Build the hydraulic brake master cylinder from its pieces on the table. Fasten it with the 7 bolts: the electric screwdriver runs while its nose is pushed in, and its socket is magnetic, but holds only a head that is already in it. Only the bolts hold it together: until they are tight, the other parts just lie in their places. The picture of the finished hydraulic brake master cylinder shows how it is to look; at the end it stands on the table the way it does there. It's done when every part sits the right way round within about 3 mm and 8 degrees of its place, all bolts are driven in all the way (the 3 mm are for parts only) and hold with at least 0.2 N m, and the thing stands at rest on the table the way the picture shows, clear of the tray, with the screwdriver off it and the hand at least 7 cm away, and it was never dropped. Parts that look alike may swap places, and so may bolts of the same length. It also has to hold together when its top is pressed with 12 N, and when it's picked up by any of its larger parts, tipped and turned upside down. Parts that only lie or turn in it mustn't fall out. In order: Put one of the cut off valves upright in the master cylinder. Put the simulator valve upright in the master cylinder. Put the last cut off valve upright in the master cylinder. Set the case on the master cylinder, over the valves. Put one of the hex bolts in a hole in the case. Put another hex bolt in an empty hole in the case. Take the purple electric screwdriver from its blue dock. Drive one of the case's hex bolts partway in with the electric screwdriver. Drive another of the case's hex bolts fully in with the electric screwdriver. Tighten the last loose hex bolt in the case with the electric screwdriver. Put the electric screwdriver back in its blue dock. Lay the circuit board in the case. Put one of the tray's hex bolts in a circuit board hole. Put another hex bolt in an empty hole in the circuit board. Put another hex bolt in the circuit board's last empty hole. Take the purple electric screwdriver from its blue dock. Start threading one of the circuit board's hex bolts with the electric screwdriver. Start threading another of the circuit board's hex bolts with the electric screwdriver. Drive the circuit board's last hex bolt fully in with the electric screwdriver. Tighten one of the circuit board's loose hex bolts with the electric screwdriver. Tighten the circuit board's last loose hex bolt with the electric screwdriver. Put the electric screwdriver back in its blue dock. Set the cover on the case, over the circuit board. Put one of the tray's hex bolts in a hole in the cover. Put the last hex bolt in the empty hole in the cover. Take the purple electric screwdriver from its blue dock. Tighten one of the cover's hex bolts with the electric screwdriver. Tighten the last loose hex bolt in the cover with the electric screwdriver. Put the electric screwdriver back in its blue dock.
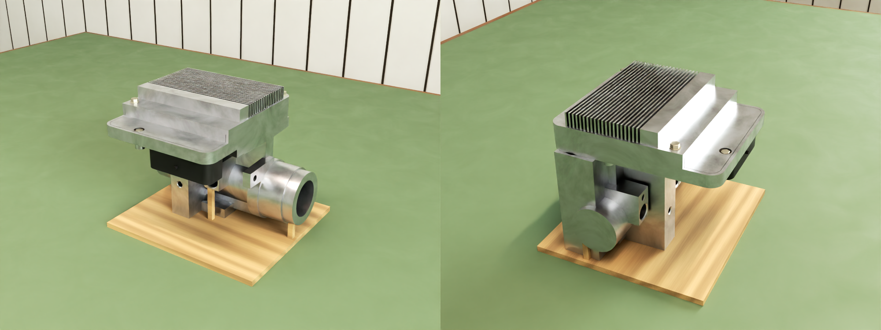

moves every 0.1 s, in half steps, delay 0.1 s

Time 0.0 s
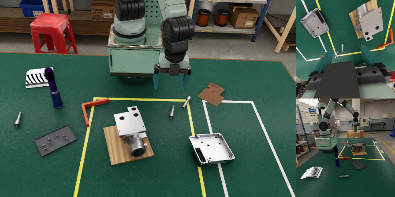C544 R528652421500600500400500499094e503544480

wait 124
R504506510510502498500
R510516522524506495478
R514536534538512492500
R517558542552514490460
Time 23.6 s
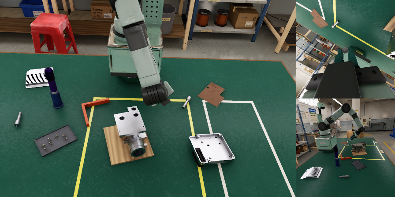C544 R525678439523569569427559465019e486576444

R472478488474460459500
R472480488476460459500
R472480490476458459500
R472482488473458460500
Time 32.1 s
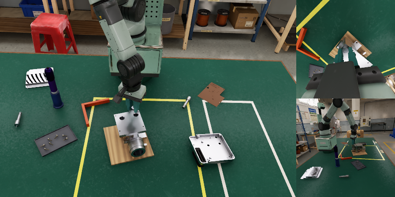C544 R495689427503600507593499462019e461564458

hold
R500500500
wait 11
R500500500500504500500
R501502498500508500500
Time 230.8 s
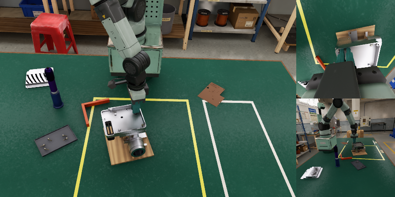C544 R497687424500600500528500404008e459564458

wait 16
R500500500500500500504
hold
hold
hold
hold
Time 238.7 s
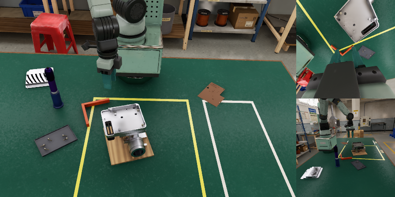C544 R470659433500600499471499404043e453545488

R419482531500560500505
R417484532500560500500
R419486533502558501504
R414488533502560501500
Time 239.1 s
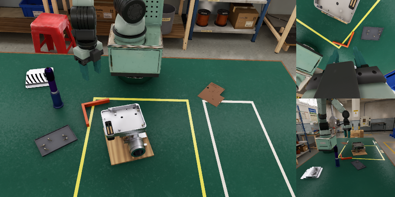C544 R452655439500600500432500427052e454541498

R412490532499560502504
R410492533499560502500
R410494533500558500500e481504518
R407498534500560500500
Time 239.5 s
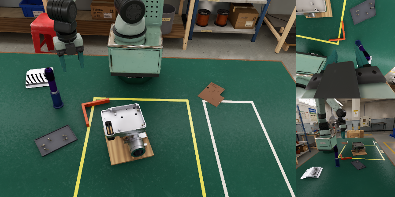C544 R433653447500600500407500464056e454540504

R407504534502558501500
R405510536502552501500
R412522532500538500500
R434538526500520500500
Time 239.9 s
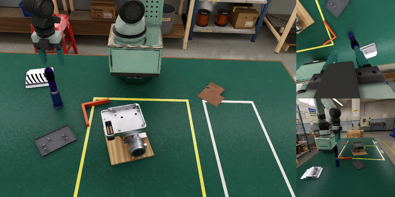C544 R412654454500600500400500505056e447542506

R457546519499508502500
R482546507
R497534501
R500518500
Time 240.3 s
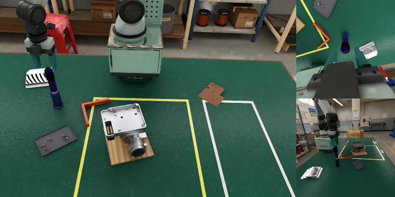C544 R405664457500600500401500510056e439547505

hold
hold
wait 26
R502502501
R502518501e486510498
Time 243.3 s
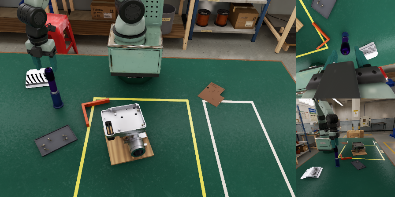C544 R405665457500600500401500510056e438548504

R502536501503500499496
R501546503
R499548502500500500492
R499546502
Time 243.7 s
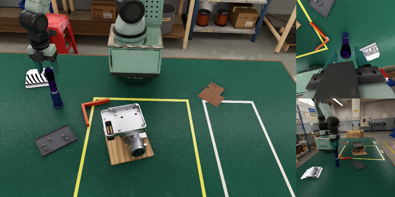C544 R405671457500600501401500510054e434551502

R500540500
R500522500
hold
R500500500
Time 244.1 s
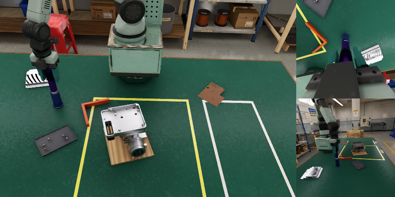C544 R405679458500600501401500510048e430555498

R502500501500500500492
hold
R500500500500500500492
R500500500500500500492
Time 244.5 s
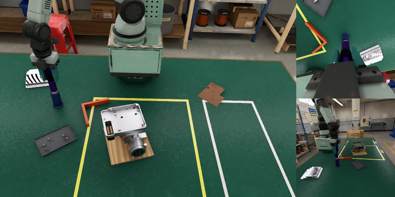C544 R405679458500600501401500510040e430555498

hold
R500500500500500500492
hold
hold
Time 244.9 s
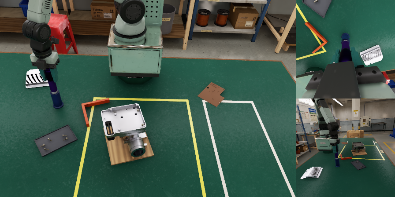C544 R405679458500600500401500511034e430555498

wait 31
R500498500
R500482500
R499458502
R497432501
R497418501
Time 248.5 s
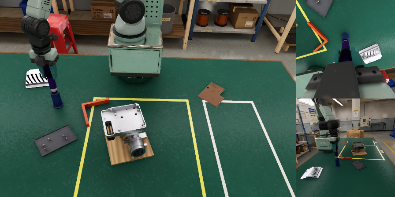C544 R405674458500600501401500511034e432553500

R499414497
R504414495
R527420488500496500500
R556428476500492500500
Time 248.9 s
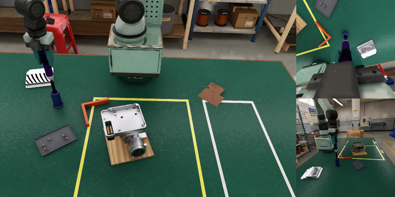C544 R406655457500600500401500510034e442545507

R578442470500488500500
R591456465500484500500e557476505
R596466463500484500500
R599470462500484500500
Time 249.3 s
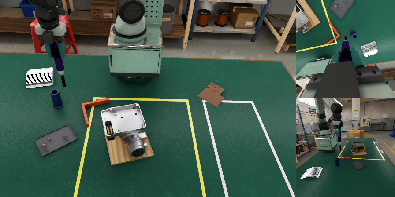C544 R423644450500600500400500500034e455538508

R598474463500482500500
R595480464500482500500
R598484463500482500500
R601484462501482498500
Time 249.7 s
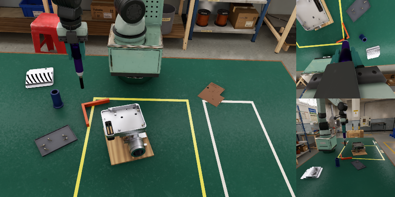C544 R445639443499600500401499487034e465535507

R600488464501482498500
R595490464500484500500
R600494464500484500500
R598498463498484499500e495508470
